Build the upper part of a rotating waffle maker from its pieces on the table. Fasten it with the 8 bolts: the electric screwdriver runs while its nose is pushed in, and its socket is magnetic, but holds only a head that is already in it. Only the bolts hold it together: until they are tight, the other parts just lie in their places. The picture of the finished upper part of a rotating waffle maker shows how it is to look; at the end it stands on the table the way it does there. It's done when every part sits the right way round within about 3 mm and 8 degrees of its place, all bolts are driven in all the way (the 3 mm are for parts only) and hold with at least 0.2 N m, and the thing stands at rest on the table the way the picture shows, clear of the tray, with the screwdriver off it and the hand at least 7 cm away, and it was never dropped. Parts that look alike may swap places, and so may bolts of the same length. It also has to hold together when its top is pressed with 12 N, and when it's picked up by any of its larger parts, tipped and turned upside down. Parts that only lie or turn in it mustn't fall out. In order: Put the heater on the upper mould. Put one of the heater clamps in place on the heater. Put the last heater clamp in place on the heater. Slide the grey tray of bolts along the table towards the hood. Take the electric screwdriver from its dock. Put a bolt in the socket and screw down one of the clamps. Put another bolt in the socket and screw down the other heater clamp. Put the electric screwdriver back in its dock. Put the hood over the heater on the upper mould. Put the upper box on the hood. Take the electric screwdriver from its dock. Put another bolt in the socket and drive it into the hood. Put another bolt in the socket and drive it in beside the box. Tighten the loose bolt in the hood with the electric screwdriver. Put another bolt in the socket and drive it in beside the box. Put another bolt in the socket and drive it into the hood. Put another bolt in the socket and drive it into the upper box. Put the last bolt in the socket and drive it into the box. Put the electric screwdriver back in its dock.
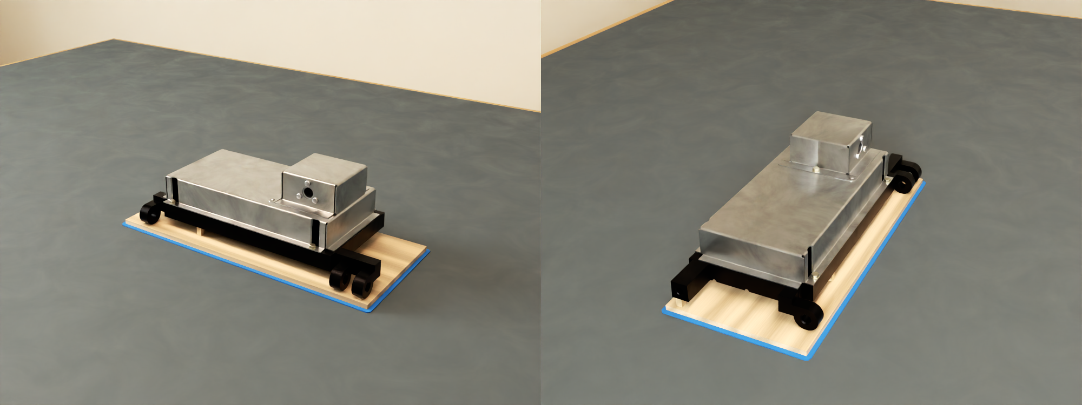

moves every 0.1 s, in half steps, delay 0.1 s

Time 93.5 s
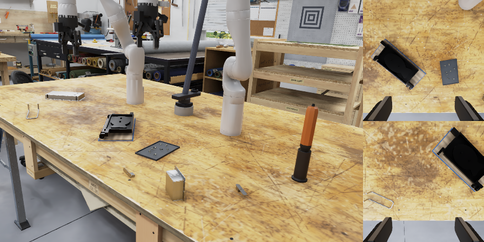C518 R383534570500600500575500434085e396444647 L468521539500600500573500432085e546435548

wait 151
R498502501500504500500 L499502498500496500497
R493506503500518500500 L500510489500482500500
R487512505500534500500 L498518479500466500492
R483518507500548500500 L498526468500452500500
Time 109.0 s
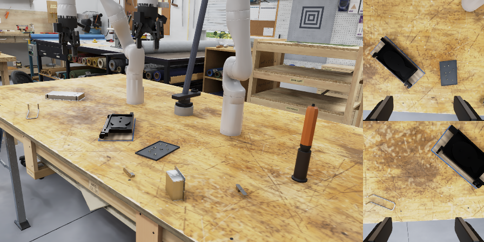C518 R382535571500600500568500427085e396444647 L468523538500600500579500439078e545435548

R480522508500558500496 L495528463500444500495
R478522509500562500500 L497530460500438500500
R478522509500562500496 L495530461500438500495
R477522507500562500500 L497532460500438500500
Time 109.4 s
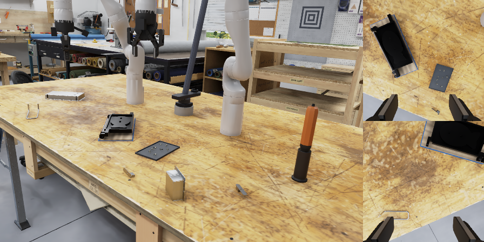C518 R378540573500600500532500405079e397444646 L467529530501600501597500477068e543435546

R477522507500562500500 L495532461500438500494
R475522508498562501500 L495532463498438501500
R476522510498560501497 L495532463499440503495
R476520510500560500500 L497532462501440502500
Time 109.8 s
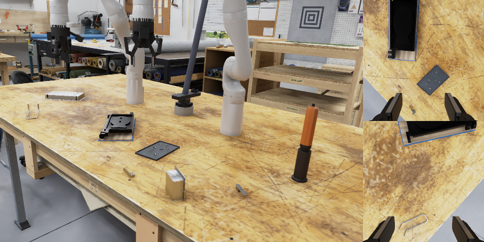C518 R373545574500600500486500401077e398444645 L466536522500600501597500523056e539436544

R478522509500562500500 L498532460500438500495
R477522507500562500500 L497530460500438500500
R477522507500562500497 L495532461498438501494
R476522510500562500500 L495532461498436501500
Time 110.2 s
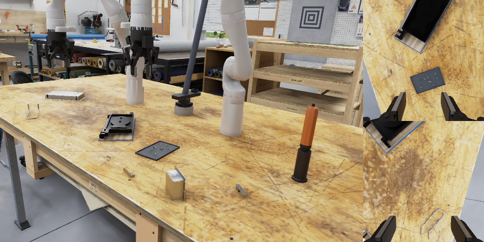C518 R368549576500600500443500418074e398444643 L465543513500600501577499564046e535438541

R476522510498562501500 L495532463500438500494
R478522509498560501500 L497532460500438500500
R478522509501560502497 L496532458498436501495
R476522510500562500507 L497532460498436501500
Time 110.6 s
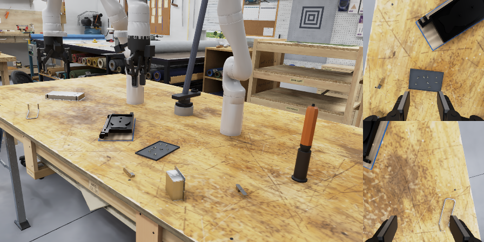C518 R363555578500600500410500457071e398445640 L464551504500600501533500594036e528440538

R475522508500562500508 L497532460498436501493
R476522510500562500500 L495532461500436500500
R478522509500562500507 L494534459500434500495
R476522510501562502500 L496534458498434501500
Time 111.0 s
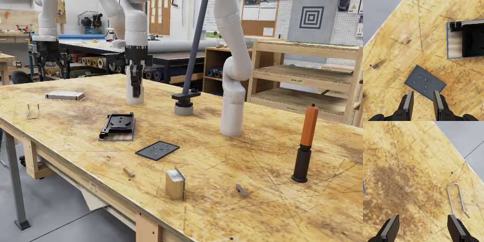C518 R358559579500600500400500496068e397446638 L463557496500600500492500600024e523442535

R476524510500564500500 L496534458498434501494e465516493
R477522507498564501500 L495532457498434501500
R474522511501564502496 L495534457500432500500
R478524509500562500500 L493534457501432502500
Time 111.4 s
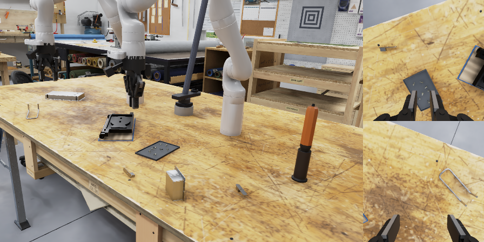C518 R353564581500600500410500543064e397447635 L462564487500600500445500583019e515446533

R475524508500564500500 L495536457500434500500
R476522510500564500500 L497536456498434501500
R475524508500564500500 L496536458498432501503
R473524509501564502500 L494534459498432501500
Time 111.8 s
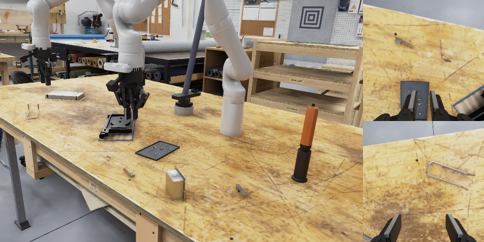C518 R347569583500600500440500580064e395449631 L461572477500600499411500546019e507452529

R475524508501564502503 L496534458500432500500
R478522509500566500500 L496534458500432500496
R477526512500566500500 L495534457500434500500
R475524508500566500496 L496536458500434500500
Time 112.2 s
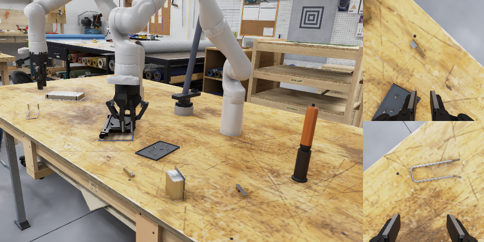C518 R342574585501600501485500599067e394452626 L460579468500600499400500497018e500458525

R475524508500566500500 L498536458500434500500
R474524511501566502500 L494534459498438501500
R473522509501566502505 L494534466498446501500
R473524509500568500500 L498532479500466500500
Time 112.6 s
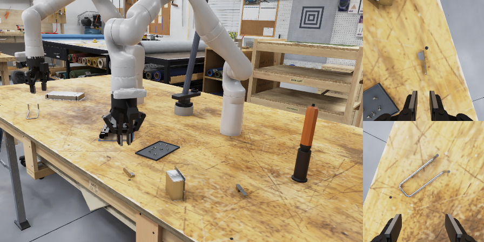C518 R336579587500600501533499594062e392455621 L460586459500600499412500452018e492466521

R474524511500568500500 L500528489500484500500e482520494
R476524510500566500500 L500514496
R476524510500566500500
R474526511500564500500
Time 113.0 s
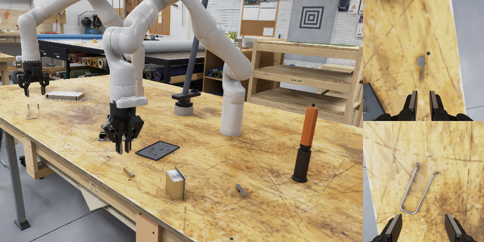C518 R330584589500600500575499566062e390460616 L460591457500600499419500442018e488471519

R480528508500556500500
R486528504501536502500 L500500500
R493524503501518502500
R501514502500506500500
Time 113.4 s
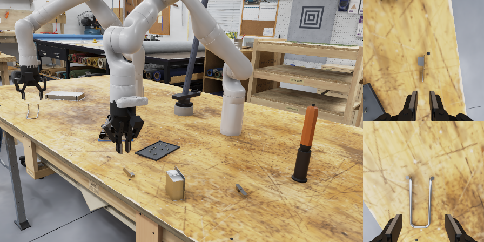C518 R327590591500600501593500537062e388464611 L460591457500600499418500442018e489471519

hold
hold
R500500500
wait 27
R497508499
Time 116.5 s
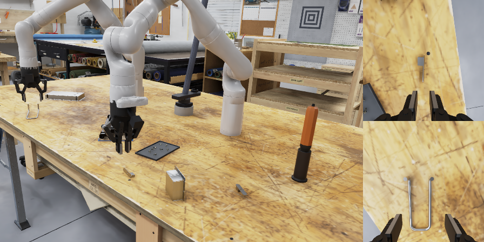C518 R327591591500600501594500535062e388465611 L460591457500600499418500442018e489471519

R494522500
R490536502
R490542502
R493544499
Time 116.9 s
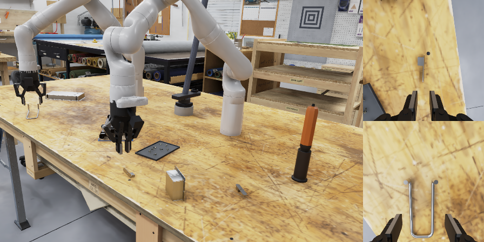C518 R325597591500600501594499535062e385468609 L460591457500600499418500442018e489471519

R497544499
R498538501
R498528501
R499518498
